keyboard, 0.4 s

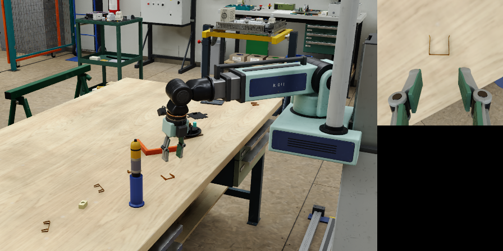R -41 633 1478, -8 99 12, 82 0 57, 44. Base. Camera 1488, 1 34 94, 100 -2 0

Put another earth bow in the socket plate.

> a1 f4 s2
